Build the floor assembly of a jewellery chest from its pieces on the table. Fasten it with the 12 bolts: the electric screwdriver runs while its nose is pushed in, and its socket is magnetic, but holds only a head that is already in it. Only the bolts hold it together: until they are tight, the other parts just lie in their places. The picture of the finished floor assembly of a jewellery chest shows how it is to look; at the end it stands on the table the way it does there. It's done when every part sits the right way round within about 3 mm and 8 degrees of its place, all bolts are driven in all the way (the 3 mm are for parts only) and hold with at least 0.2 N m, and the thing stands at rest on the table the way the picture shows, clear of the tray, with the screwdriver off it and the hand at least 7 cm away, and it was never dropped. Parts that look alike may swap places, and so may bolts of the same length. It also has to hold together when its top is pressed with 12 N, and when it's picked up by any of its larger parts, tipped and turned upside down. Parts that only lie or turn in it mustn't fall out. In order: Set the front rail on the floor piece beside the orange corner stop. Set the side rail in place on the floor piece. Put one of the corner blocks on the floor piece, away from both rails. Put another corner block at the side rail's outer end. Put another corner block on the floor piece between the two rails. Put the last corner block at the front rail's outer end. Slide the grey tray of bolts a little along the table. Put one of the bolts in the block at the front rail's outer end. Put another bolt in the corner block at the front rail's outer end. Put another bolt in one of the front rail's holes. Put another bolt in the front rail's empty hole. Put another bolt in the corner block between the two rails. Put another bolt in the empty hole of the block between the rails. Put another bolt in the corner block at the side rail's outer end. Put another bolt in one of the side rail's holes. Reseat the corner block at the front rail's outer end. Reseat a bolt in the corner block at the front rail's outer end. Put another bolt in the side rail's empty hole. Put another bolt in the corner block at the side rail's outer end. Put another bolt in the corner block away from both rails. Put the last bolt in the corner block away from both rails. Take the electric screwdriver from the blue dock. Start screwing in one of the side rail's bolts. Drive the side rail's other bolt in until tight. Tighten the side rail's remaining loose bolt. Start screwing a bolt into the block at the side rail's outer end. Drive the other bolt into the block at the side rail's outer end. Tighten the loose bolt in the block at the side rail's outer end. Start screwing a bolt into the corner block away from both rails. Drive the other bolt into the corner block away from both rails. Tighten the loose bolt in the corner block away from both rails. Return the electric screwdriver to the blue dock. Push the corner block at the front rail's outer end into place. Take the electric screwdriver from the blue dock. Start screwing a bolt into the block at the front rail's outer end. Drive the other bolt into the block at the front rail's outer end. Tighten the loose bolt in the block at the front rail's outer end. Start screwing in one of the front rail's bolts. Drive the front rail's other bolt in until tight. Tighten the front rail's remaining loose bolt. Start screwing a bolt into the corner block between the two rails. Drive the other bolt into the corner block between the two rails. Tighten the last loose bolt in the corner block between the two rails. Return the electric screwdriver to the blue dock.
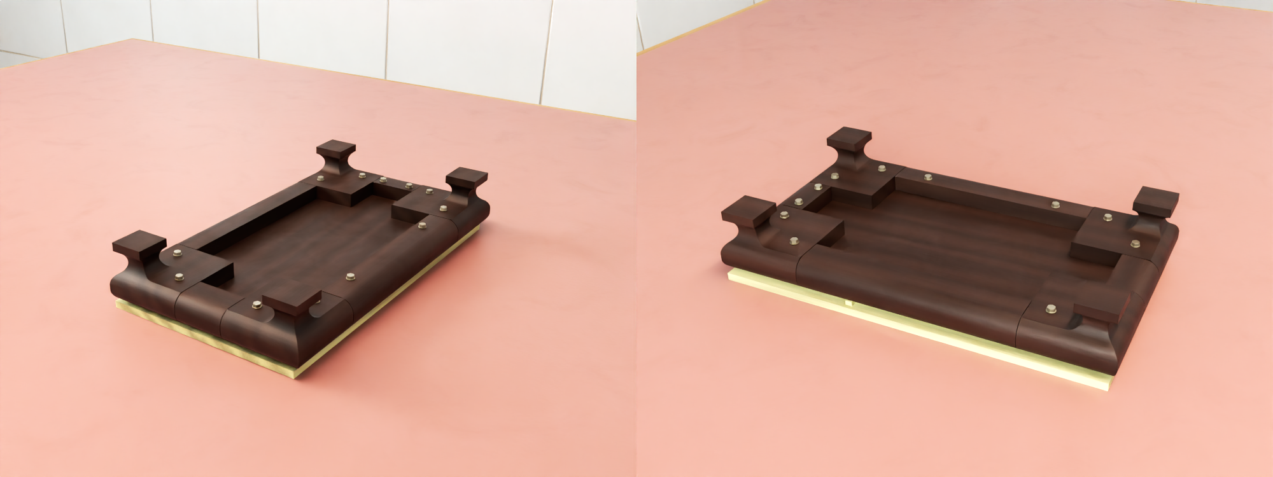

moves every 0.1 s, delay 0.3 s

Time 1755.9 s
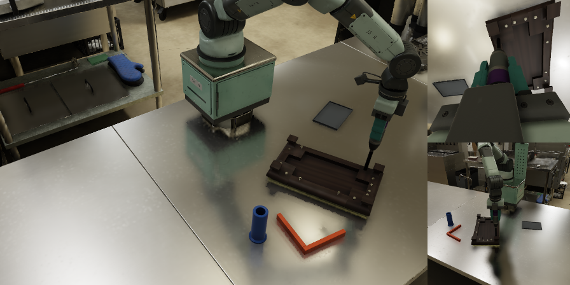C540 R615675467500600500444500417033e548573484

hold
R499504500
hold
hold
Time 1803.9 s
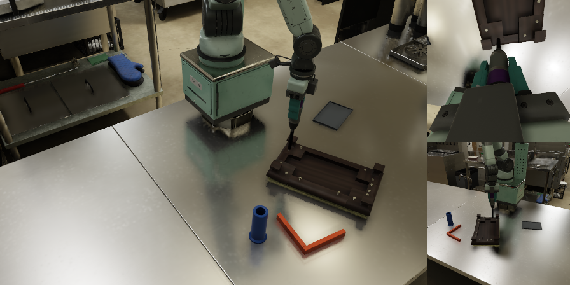C540 R560674489500600500455500411033e519546500

R500503500
hold
hold
hold
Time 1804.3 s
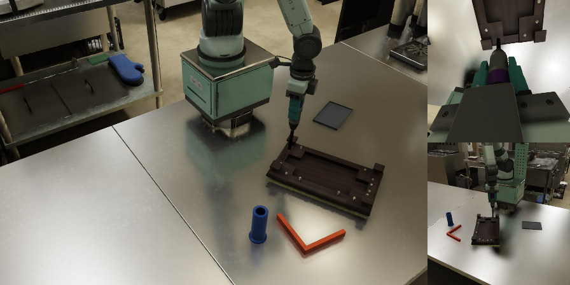C540 R560674489500600500455500411033e519546500

R500503500
hold
hold
hold
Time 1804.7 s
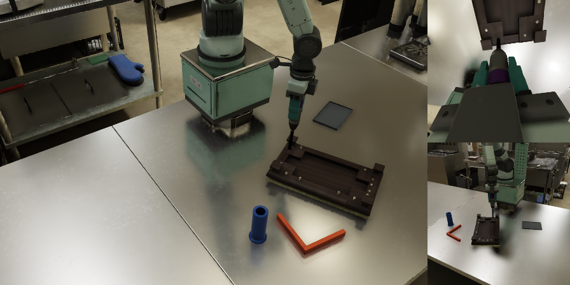C540 R560674489500600500455500411033e519546500

hold
hold
hold
hold
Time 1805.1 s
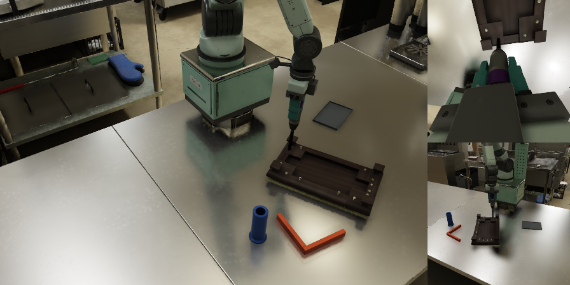C540 R560674489500600500455500411033e520546499

hold
hold
R499503500
R499504500
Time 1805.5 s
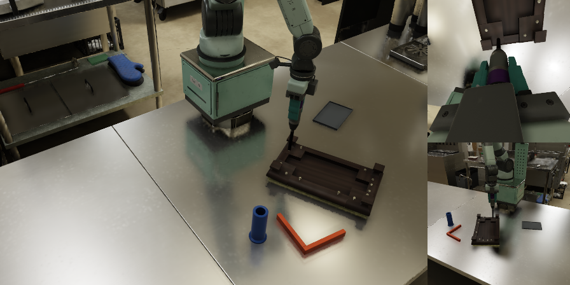C540 R560675489500600500455500411033e520546499

hold
R500504500
hold
hold
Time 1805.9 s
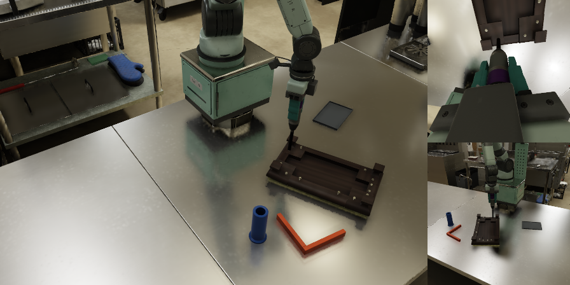C540 R560675489500600500455500411033e520546499

hold
hold
R500504501
hold
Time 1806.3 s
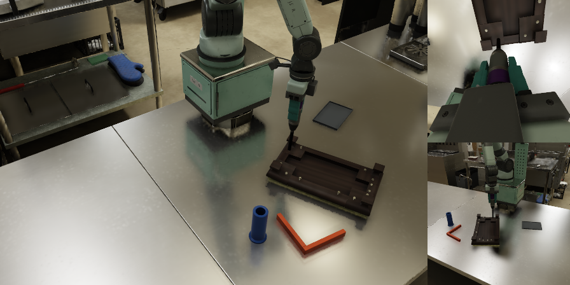C540 R560675489500600500455500411033e520546499

hold
hold
hold
hold
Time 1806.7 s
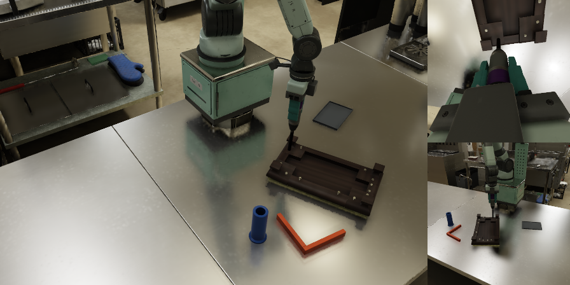C540 R560675489500600499455499411033e520546499

R500504500
hold
hold
hold
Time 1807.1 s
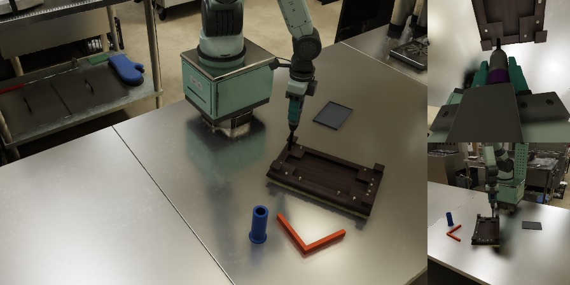C540 R560675489500600500455500411033e520546499

hold
hold
hold
hold
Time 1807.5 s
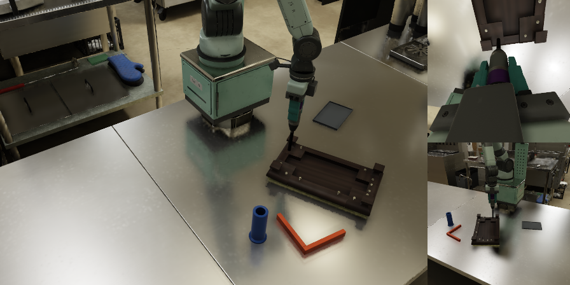C540 R560676489500600500455500411033e520546499

hold
hold
R500503500
hold
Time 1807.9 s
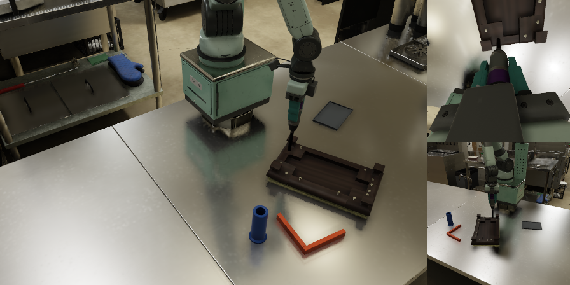C540 R560676489500600500455500411033e520547499

hold
hold
R500504500
hold
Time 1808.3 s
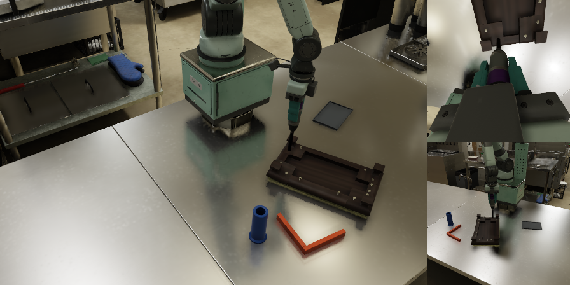C540 R560676489500600500456500410033e520547499

hold
hold
hold
hold
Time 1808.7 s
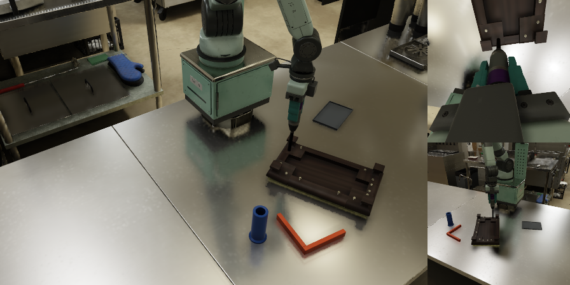C540 R560676489500600500455500411033e521547499

hold
hold
hold
hold
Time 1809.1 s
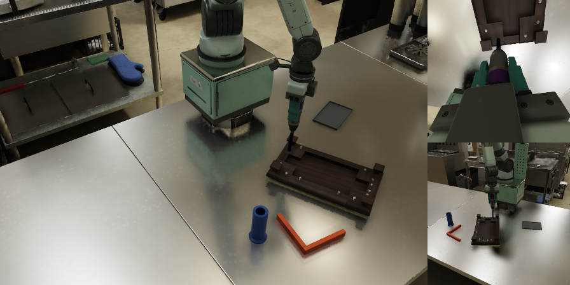C540 R560676489500600500455500411033e521547499

hold
hold
R500502500500497500500
R500498500500496500500
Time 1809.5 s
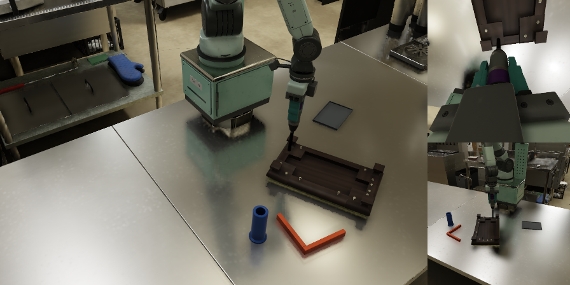C540 R560676489500600500455500411033e521547499

R500490500500497500500
R500487500
R500490500
Re495500500
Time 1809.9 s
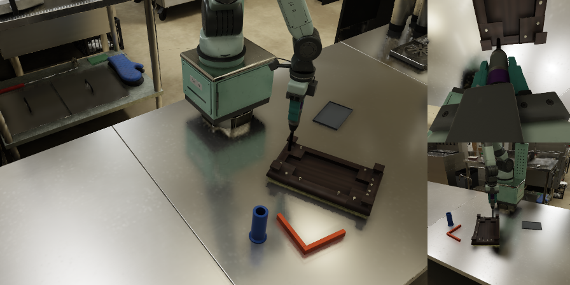C540 R560675489500600500458500409033e519546500

R500499500
hold
hold
R501498500
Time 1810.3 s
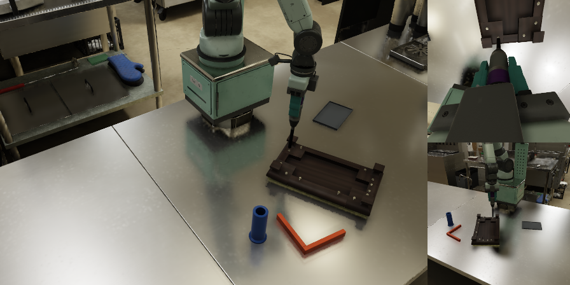C540 R560672489500600500459500409033e517545501

R504494500
R509490501
R518489503501500500500
R523491503502500500500
R521496503
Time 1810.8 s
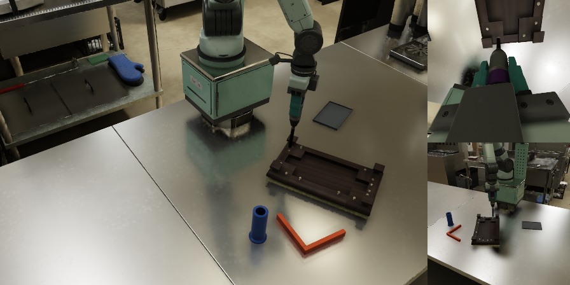C540 R562670489500600500459500409033e517544502

R514500502501500499500
hold
hold
R500499500
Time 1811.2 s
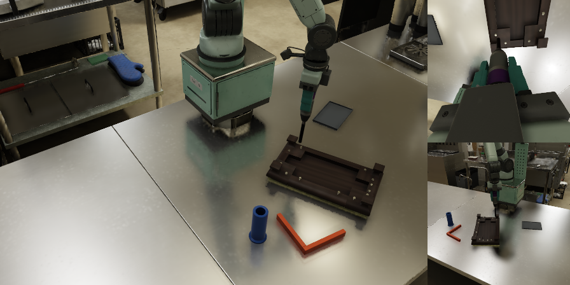C540 R571668490500600502459502409033e520546500

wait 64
R500502500
R500504500
R499507500
R498508501
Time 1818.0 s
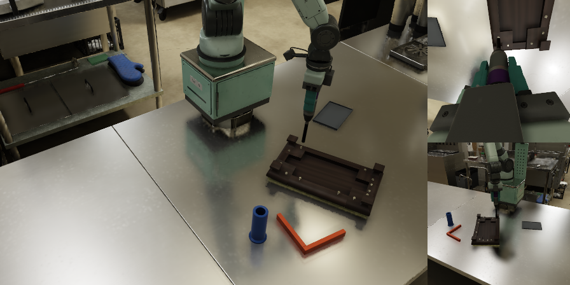C540 R571668490500600502459502409033e520546499

R499507501
R500505500
R500503500
hold
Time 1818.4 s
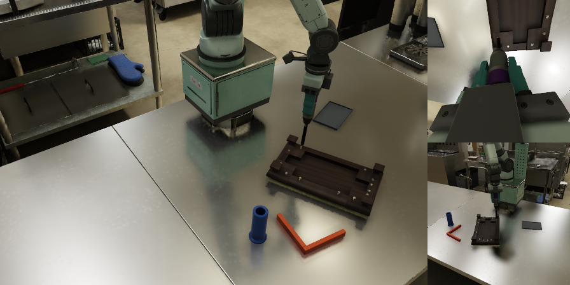C540 R570671491500600502459502409033e522548498

R500500501
hold
R500499501499500500500
hold
